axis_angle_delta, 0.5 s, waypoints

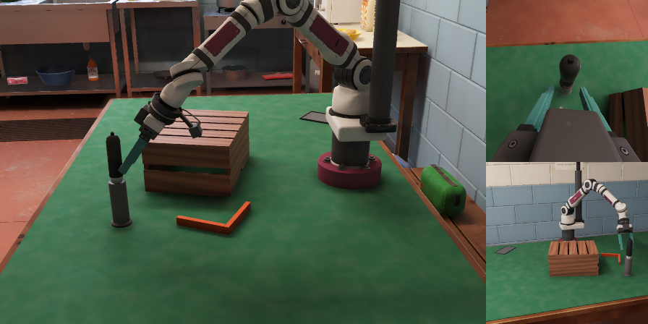R 548 225 913, 58 -9 -81, -16 -99 -1, 52. Camera 329 1348 1376, -3 -92 -39, -100 4 -2

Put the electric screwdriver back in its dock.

position: -3.0 0.4 1.8; rotation: -0.39 0.92 -0.05 0.7
